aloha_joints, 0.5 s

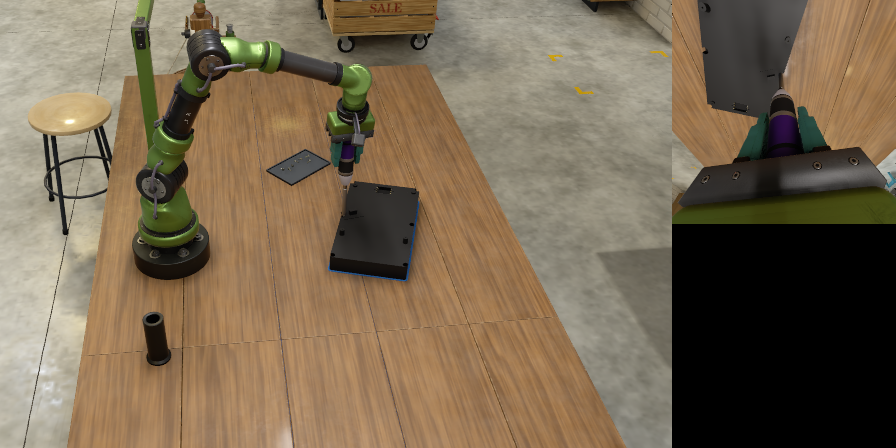R joints 22 18 31 96 -21 82 -118, 400 61 960, -4 19 -98, -98 -19 1, 39. Camera 143 -1389 1902, 13 78 -61, 99 -14 3
[0.388, 0.317, 0.535, 1.681, -0.368, 1.429, -2.057, 0.41]

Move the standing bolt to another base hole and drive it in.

[0.391, 0.306, 0.537, 1.651, -0.384, 1.482, -2.084, 0.00]
